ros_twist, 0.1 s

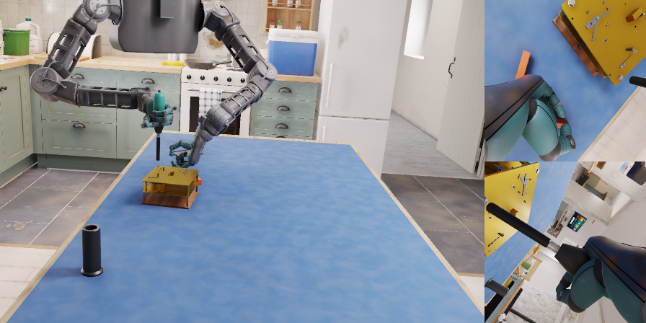R 516 -204 233, 70 -71 -9, 71 70 -4, 0, tips 13 33 123, 19 38 121, 6 42 77, -10 38 74. L 381 -85 75, -56 -77 -30, -38 -8 92, 4, tips 17 -33 107, 18 -61 108, 7 -44 75, -10 -40 66. Base. Camera 1931 -722 567, -82 50 -28, 50 86 6

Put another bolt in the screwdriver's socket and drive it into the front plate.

right_twist: {linear: {x: 0.000, y: 0.000, z: 0.000}, angular: {x: 0.00, y: 0.00, z: 0.00}}
right_gripper: {position: 0.000}
right_thumb: {thumb_x: 0.000, thumb_y: 0.000, thumb_z: 0.000}
right_index: {index_x: 0.000, index_y: 0.000, index_z: 0.000}
right_middle: {middle_x: 0.000, middle_y: 0.000, middle_z: 0.000}
right_ring: {ring_x: 0.000, ring_y: 0.000, ring_z: 0.000}
left_twist: {linear: {x: 0.000, y: 0.000, z: 0.000}, angular: {x: 0.00, y: 0.00, z: 0.00}}
left_gripper: {position: 0.004}
left_thumb: {thumb_x: 0.000, thumb_y: 0.000, thumb_z: 0.000}
left_index: {index_x: 0.000, index_y: 0.000, index_z: 0.000}
left_middle: {middle_x: 0.000, middle_y: 0.000, middle_z: 0.000}
left_ring: {ring_x: 0.000, ring_y: 0.000, ring_z: 0.000}
cmd_vel: {linear: {x: 0.000, y: 0.000}, angular: {z: 0.00}}
